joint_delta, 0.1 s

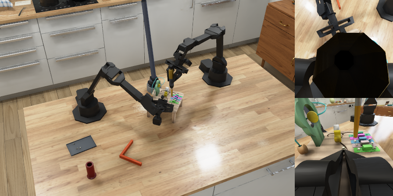R joints 41 32 91 67 83 57, 268 -42 109, -68 61 -39, 67 74 -1, 2. L joints 67 12 74 2 68 -4, 256 0 245, 15 -41 -90, -94 -34 0, 28. Camera 1589 -671 1310, -73 28 -63, 37 93 -1

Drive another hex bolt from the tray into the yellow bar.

R500500493498510511498 L500500500500500500495
